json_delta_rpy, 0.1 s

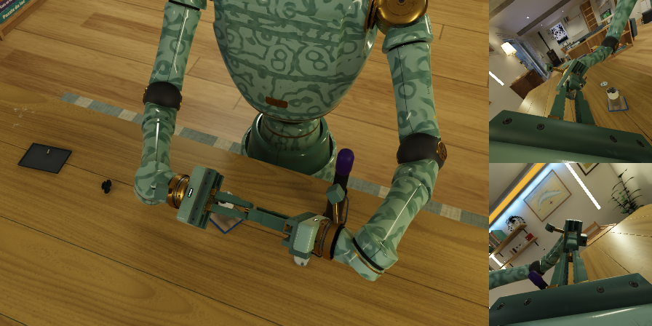R 580 79 219, 8 98 16, 89 0 -45, 10. L 584 108 226, -10 -99 -12, -71 16 -68, 18. Base. Camera 1075 285 989, -60 -25 -76, -37 93 -1

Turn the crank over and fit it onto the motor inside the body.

{"right": {"grip": 0.22}, "left": {"grip": 0.14}}
